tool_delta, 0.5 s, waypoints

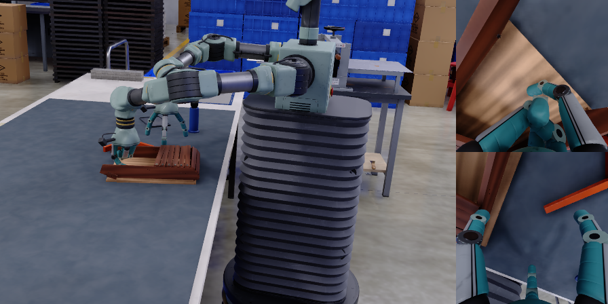R -201 589 1837, 0 100 0, -4 0 100, 142, tips 0 -82 147, 71 41 147, -71 41 147. L -311 645 1630, -1 100 1, -98 -1 22, 12, tips 0 -1 134, -19 11 55, 14 14 79. Base. Camera 652, 2 33 94, 100 -5 0

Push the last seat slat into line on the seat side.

R502497500t500498499i500500500m500500500 L500498507502500500488t500510510i518487467m489486442 B500500500
